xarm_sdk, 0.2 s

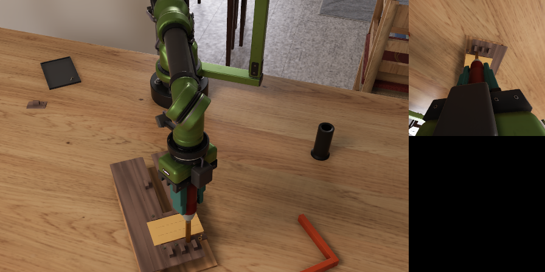R 521 205 177, 3 -1 -100, 86 -51 3, 31. Camera 1050 395 856, -70 -21 -68, -29 96 1
arm.set_servo_cartesian([521.3, 204.7, 176.6, 178.4, -0.2, 59.6])
arm.set_gripper_position(282)

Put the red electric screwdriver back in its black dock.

arm.set_servo_cartesian([510.4, 209.1, 177.5, 173.1, -1.0, 59.6])
arm.set_gripper_position(3)
